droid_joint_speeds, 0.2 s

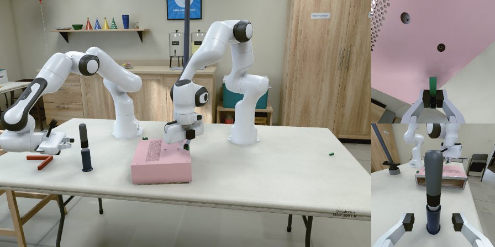R joints -20 51 -9 89 53 117 -153, 578 -426 138, -33 94 -9, 94 33 0, 59. L joints 35 17 -6 129 2 35 -103, 533 96 137, -1 1 -100, -76 65 1, 9. Camera 1748 316 617, -94 -17 -29, -17 99 -1

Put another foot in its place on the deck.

[0.00, 0.00, 0.00, 0.00, 0.00, 0.00, 0.00, 0.26, 0.03, 0.12, -0.10, -0.19, 0.07, 0.07, 0.58, 1.00]
